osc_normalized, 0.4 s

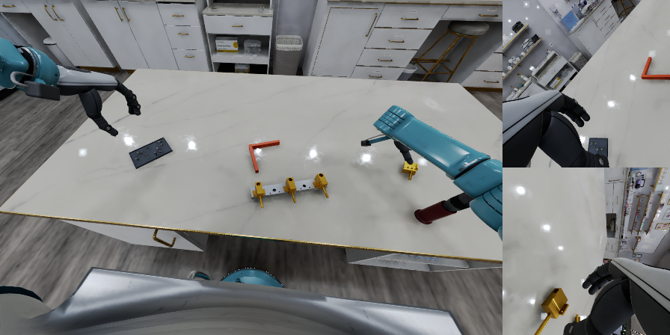R 587 -511 84, -37 -63 -68, 87 -49 -1, 61, tips 15 9 124, 21 85 125, 4 84 125. L 452 340 272, 0 1 -100, -99 17 0, 60, tips 15 -9 124, 21 -85 125, 5 -84 125. Base. Camera 163 6 536, 57 6 -82, 10 -100 0

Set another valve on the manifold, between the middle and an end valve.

[0.000, 0.000, 0.000, 0.000, 0.000, 0.000, -0.27, 0.000, 0.000, 0.000, 0.000, 0.000, 0.000, 0.000, 0.000, 0.000, 0.000, 0.000, 0.000, 0.000, 0.000, 0.000, -0.26, 0.000, 0.000, 0.000, 0.000, 0.000, 0.000, 0.000, 0.000, 0.000, 0.041, -0.054, 0.000]
